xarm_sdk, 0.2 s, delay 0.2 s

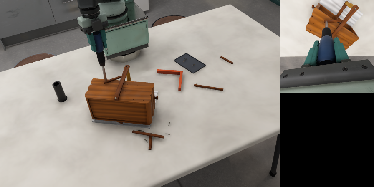R 372 -195 338, 14 -1 -99, -16 99 -3, 35. Camera 1240 -337 920, -67 22 -70, 39 92 -8
arm.set_servo_cartesian([372.2, -195.0, 338.5, -178.3, 8.2, -170.4])
arm.set_gripper_position(313)

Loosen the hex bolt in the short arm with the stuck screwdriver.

arm.set_servo_cartesian([373.0, -194.5, 337.5, -178.2, 7.7, -170.4])
arm.set_gripper_position(0)
